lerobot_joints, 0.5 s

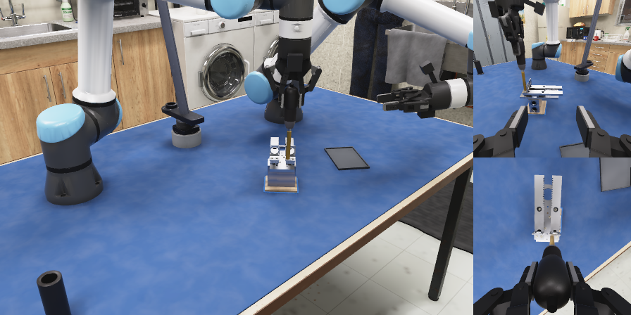R joints 32 11 89 99 88 -103, 460 1 267, -4 3 -100, 71 71 -1, 35. L joints -13 41 69 29 58 5, 567 268 220, -70 -70 -14, -71 70 0, 60. Camera 1119 -760 592, -68 59 -44, 66 75 -1
{"right_j1.pos": 32.1, "right_j2.pos": 11.1, "right_j3.pos": 89.4, "right_j4.pos": 99.3, "right_j5.pos": 87.5, "right_j6.pos": -103.0, "right_grip.pos": 41, "left_j1.pos": -12.9, "left_j2.pos": 40.7, "left_j3.pos": 69.2, "left_j4.pos": 29.5, "left_j5.pos": 58.1, "left_j6.pos": 5.2, "left_grip.pos": 70}

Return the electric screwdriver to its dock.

{"right_j1.pos": 32.1, "right_j2.pos": 11.2, "right_j3.pos": 89.9, "right_j4.pos": 99.8, "right_j5.pos": 87.6, "right_j6.pos": -102.9, "right_grip.pos": 0, "left_j1.pos": -12.9, "left_j2.pos": 40.7, "left_j3.pos": 69.2, "left_j4.pos": 29.5, "left_j5.pos": 58.1, "left_j6.pos": 5.2, "left_grip.pos": 70}
